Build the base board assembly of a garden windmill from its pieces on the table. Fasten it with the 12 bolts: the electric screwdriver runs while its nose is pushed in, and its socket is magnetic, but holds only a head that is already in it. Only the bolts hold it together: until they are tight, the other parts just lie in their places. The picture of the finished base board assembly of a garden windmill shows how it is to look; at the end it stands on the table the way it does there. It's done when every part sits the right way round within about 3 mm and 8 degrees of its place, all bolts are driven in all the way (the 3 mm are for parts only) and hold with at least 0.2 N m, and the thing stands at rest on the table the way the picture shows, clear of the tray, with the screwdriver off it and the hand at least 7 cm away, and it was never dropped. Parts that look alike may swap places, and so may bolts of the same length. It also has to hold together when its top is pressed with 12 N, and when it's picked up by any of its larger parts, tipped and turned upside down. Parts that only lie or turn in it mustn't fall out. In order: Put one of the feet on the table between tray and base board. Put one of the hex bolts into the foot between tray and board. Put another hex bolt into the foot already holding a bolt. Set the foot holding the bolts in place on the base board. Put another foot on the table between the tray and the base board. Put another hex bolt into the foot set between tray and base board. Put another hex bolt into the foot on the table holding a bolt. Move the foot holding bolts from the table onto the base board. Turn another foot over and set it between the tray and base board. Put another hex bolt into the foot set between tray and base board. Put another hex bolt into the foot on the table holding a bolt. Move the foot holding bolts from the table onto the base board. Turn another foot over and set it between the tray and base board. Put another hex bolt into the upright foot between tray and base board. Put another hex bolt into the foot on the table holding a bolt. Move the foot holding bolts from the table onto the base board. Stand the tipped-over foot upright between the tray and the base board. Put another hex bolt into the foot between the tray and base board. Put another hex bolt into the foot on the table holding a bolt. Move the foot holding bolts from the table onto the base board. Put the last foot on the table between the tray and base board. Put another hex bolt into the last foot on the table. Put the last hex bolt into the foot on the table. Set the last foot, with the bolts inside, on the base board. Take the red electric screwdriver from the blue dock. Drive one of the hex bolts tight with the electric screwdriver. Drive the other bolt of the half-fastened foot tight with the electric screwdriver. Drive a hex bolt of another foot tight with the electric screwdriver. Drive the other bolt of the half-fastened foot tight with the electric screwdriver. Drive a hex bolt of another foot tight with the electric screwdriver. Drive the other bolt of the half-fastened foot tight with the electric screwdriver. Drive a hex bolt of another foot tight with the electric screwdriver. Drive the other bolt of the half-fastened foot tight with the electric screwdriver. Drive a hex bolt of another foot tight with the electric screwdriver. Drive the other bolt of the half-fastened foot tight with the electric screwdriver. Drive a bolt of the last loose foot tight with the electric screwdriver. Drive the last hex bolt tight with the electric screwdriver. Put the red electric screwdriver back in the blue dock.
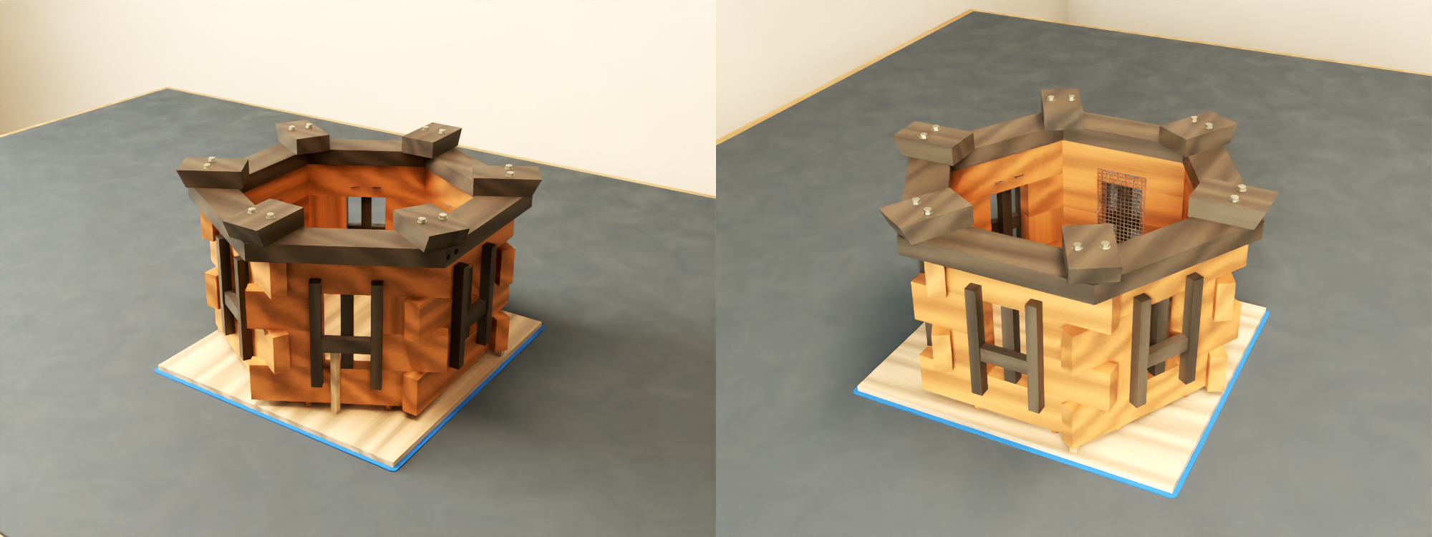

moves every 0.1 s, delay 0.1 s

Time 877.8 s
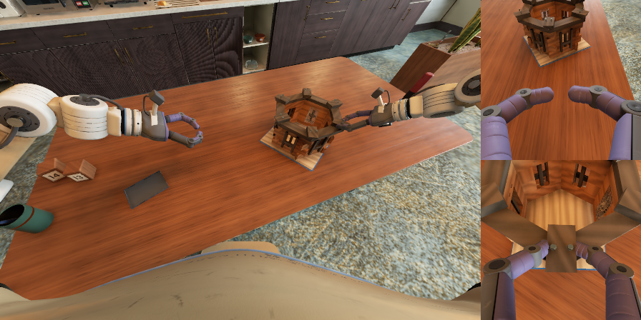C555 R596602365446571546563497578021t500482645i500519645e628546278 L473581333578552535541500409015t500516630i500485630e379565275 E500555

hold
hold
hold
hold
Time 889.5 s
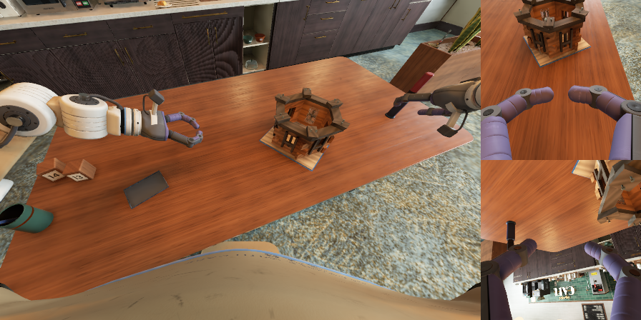C555 R628575346514572568403496524057t500463646i500536646e642532253 L473581333578552535541500409015t500516630i500485630e379565276 E500555

R513498491496486472500t500498500
R514499490495486471500
R513500490495486471500i500502500
R513501491494486472500t500499500
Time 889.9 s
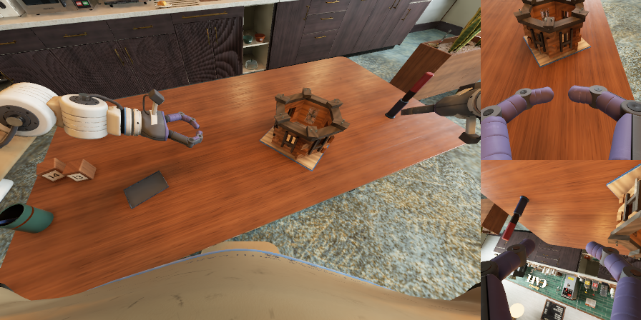C555 R635574343528567568407537502060t500461646i500538646e642533251 L473581333578552535541500409015t500516630i500485630e379565276 E500555

R513502491492487472500t500498500
R514503491491488471500
R513504491490488471500i500502500
R513505491489489471500e500499501
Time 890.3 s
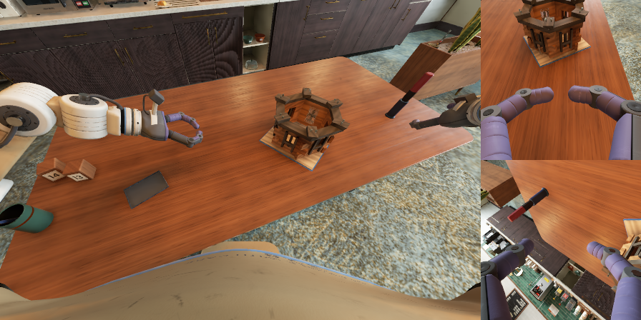C555 R642575339541561567431569480063t500459646i500539646e643534250 L473581333578552535541500409015t500516630i500485630e379565276 E500555

R514506491488489471500t500499500 Le501500500
R513506491488490472500e499501503
R513508491486491472500t500498500i500502500
R513506492486491473500
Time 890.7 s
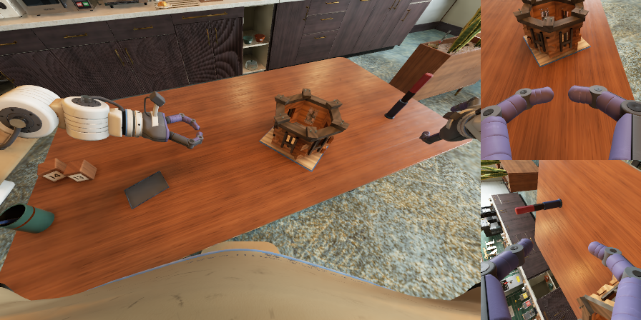C555 R648578336555553565468585458066t500459646i500541646e642534250 L473581333578552535541500409015t500516630i500485630e379565276 E500555

R514511491484492473500t500498500
R515510490484492473500
R514510491483493473500i500502500
R514511491482494473500t500499500
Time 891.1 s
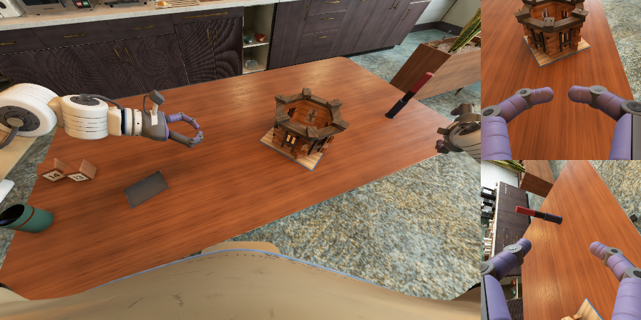C555 R655582333567543560511575435069t500457646i500542646e642537251 L473581333578552535541500409015t500516630i500485630e379565276 E500555

R513511492481494473500t500498500
R513511492480495474500
R514511491480496475500i500502500
R514510492479497475500
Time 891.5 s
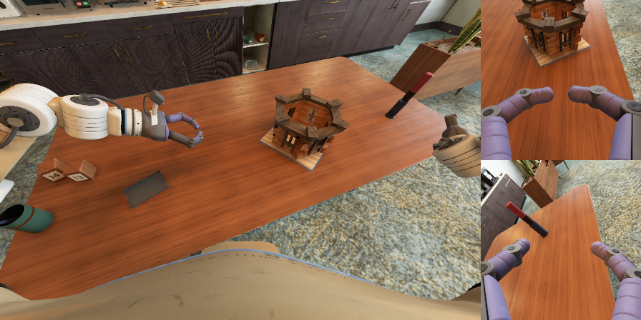C555 R660586331576534555536548420072t500455646i500544646e641539254 L473581333578552535541500409015t500516630i500485630e379565276 E500555

R514509492480497477500t500499500
R513509492480498479500e496506511
R511507493483499482500
R508505494488500487500
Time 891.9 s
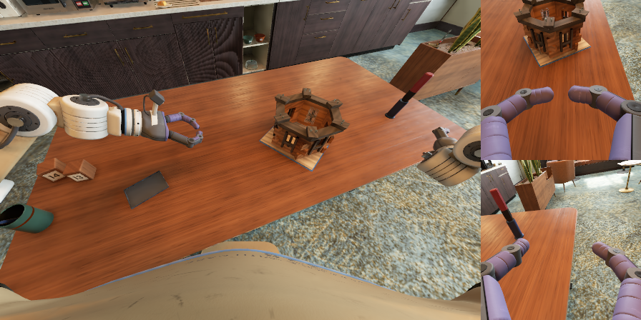C555 R666590328584523550549509413074t500454646i500545646e640541258 L473581333578552535541500409015t500516630i500485630e380565275 E500555

R504502497493500493500
R501500498497500497500
hold
hold
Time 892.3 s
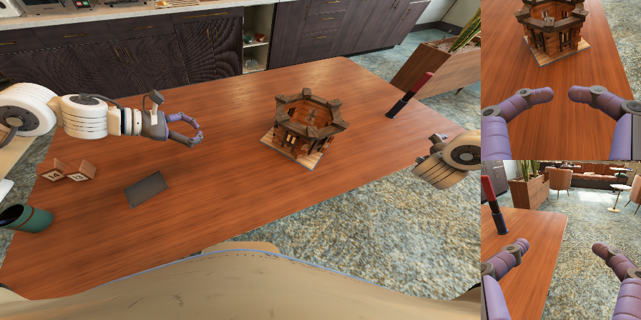C555 R668591327585520548550497413074t500454646i500545646e639542259 L473581333578552535541500409015t500516630i500485630e379565276 E500555

hold
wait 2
B499498502
B497490507
B495479514
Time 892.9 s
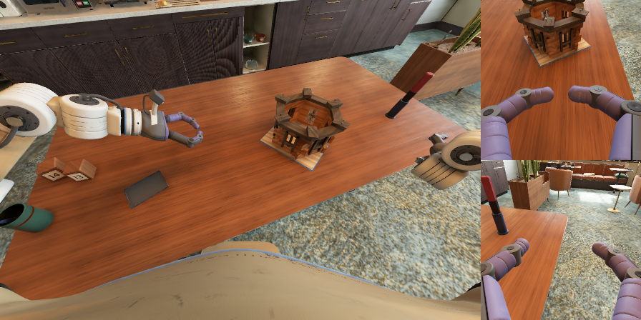C555 R668591327585520548550497413074t500454646i500545646e640542259 L473581333578552535541500409015t500516630i500485630e380565275 E500555

B493469521
B490460528
B488452533
B487446537
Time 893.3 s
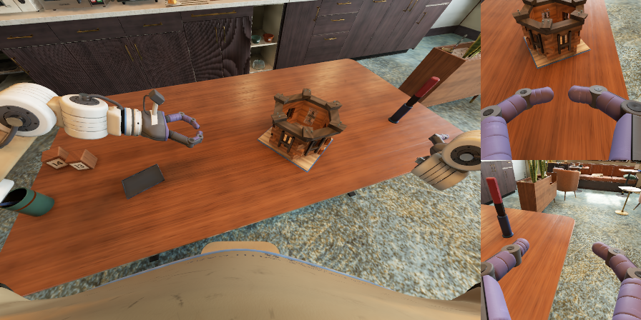C555 R668591327585520548549497413074t500454646i500545646e637542258 L473581333578552535541500409015t500516630i500485630e378565278 E500555

B487442540
B487440542
B487441541
B487445538
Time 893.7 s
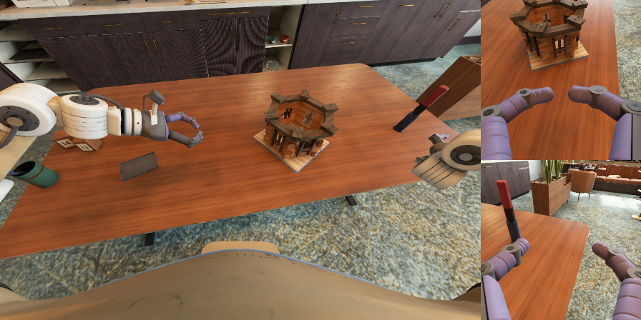C555 R667592327585520548549497413074t500454646i500545646e639542260 L473581333578552535541500409015t500516630i500485630e379565276 E500555

B488449535
B489457530
B491467523
B494477516
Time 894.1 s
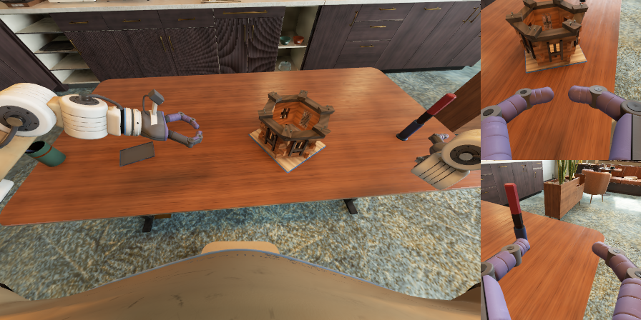C555 R667592328585520548550497413075t500454646i500545646e638542260 L472581333578552535542500409015t500516630i500485630e378565276 E500555

B497488508
B498493505
B497488509
B495477518
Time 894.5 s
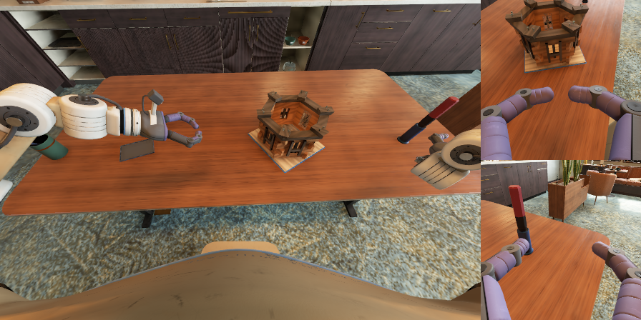C555 R668591327585520548550497413075t500454646i500545646e640542259 L473581333578552535542500409015t500516630i500485630e380565275 E500555

B492466526
B490456533
B489450538
B488445542
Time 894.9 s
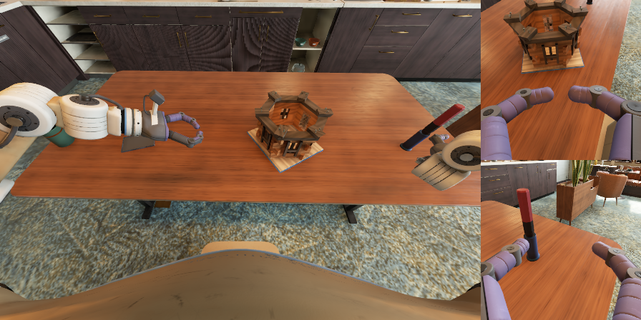C555 R668591327585520548549497413075t500454646i500545646e639542259 L473581333578552535541500409015t500516630i500485630e380565276 E500555

B487442544
B487443544
B488444542
B489450538
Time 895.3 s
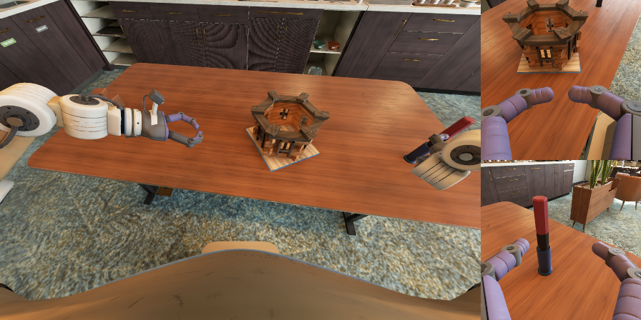C555 R668591327585520548549497413075t500454646i500545646e639542260 L473581333578552535541500409015t500516630i500485630e379565276 E500555

B490457532
B492468524
B495480515
B498491507
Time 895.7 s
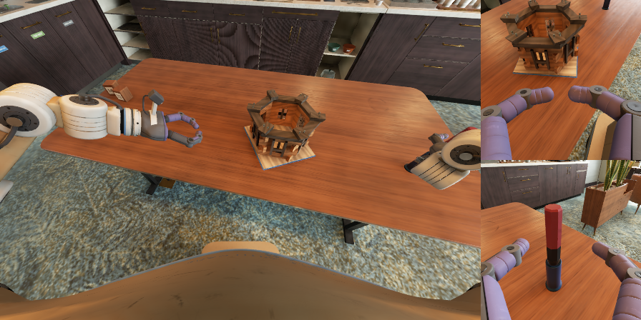C555 R667592328585520548550497413075t500454646i500545646e638542260 L472581333578552535542500409015t500516630i500485630e378565276 E500555

hold
hold
hold
hold
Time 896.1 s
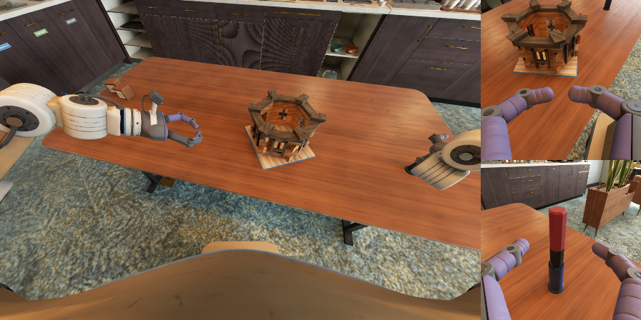C555 R668591327585520548550497413075t500454646i500545646e639542259 L473581333578552535541500409015t500516630i500485630e380565275 E500555

hold
hold
hold
hold
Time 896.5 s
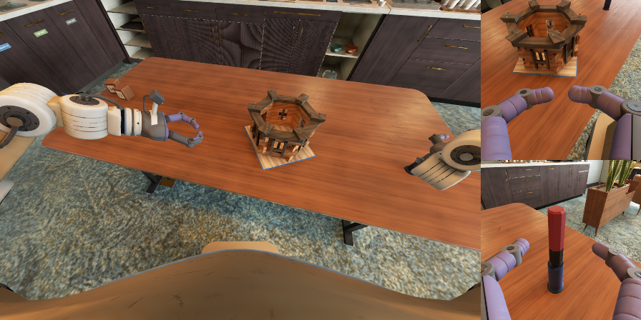C555 R668591327585520548550497413075t500454646i500545646e639542259 L473581333578552535541500409015t500516630i500485630e380565276 E500555

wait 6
R498499500
R496503502500501500500
R494508504500504500500
R491517506500508500500
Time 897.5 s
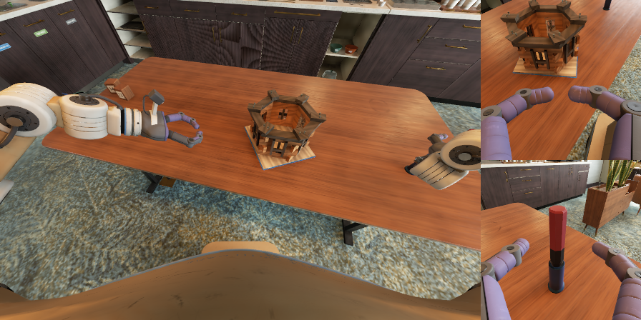C555 R667593328586520547549497413075t500454646i500545646e639546259 L473581333578552535541500409015t500516630i500485630e379565276 E500555

R490524507500511500500e488540507
R490529509500513500500
R492530512500514500500
R496523511500510500500
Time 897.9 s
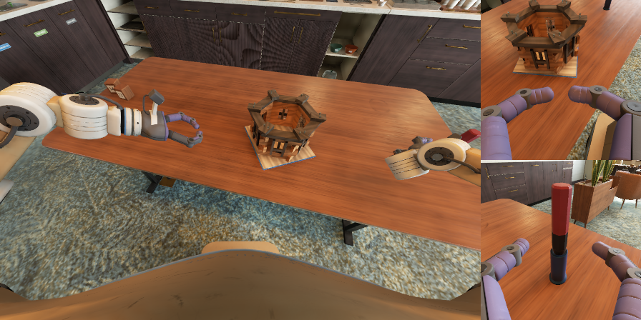C555 R664603332593520532533497406075t500454646i500545646e632562265 L473581333578552535541500409015t500516630i500485630e379565276 E500555

R503512508
R506502503
hold
hold
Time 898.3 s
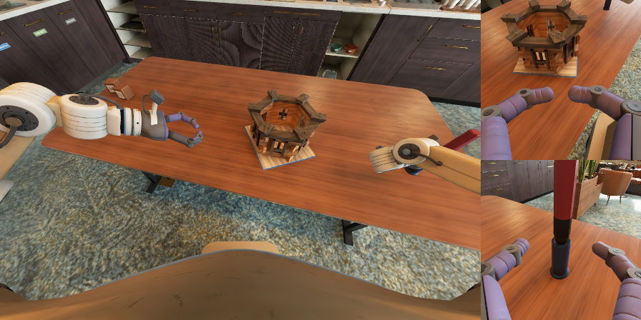C555 R665609335595520526527497404075t500454646i500545646e629562270 L473581333578552535541500409015t500516630i500485630e379565275 E500555

hold
hold
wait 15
R500498499501499499500t500501500
R503498499501496499500
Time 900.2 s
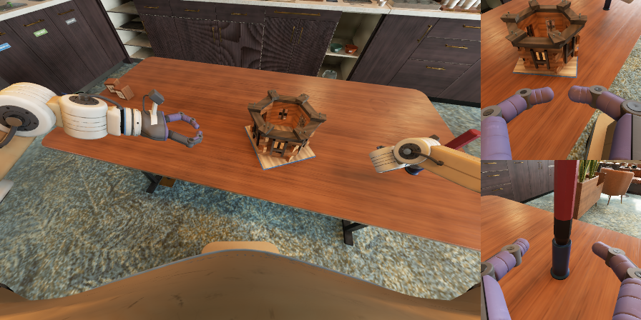C555 R665609335594520526527497404075t500454646i500545646e629562270 L473581333578552535541500409015t500516630i500485630e379565275 E500555

R506498499500493500500i500498500
R510499498500490501500t500509499i500486499
R512501497500488501500t500519498i500471496
R513502496500488500500t500501500i500500501
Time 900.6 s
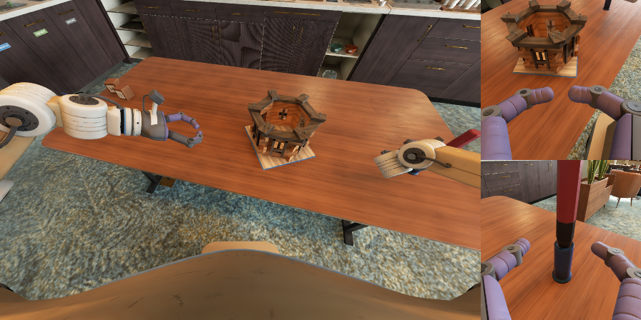C555 R669609335590520539540498408051t500464645i500532645e632551270 L473581333578552535541500409015t500516630i500485630e379565276 E500555

R513502495499489500500t500497500i500506501e505470502
R512501496499490500500t500494501e507479494
R509504496499491502500e509493486
R506507498499492502500e511510477
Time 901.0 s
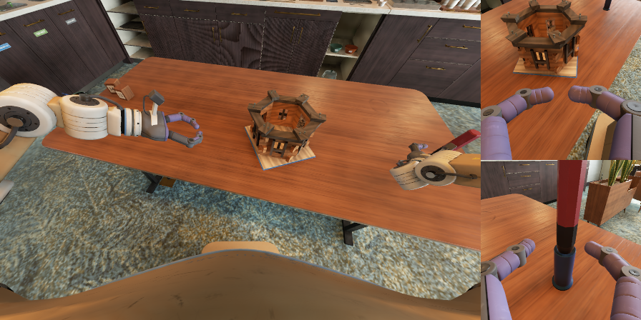C555 R673611335584520550551497414060t500461646i500537646e635543268 L473581333578552535541500409015t500516630i500485630e379565275 E500555

R509499497500492499500e510517474
R511495497501491497500
R512494499501492498500t500502500i500498500e503505490
R514501505500494499500t500510498i500486498
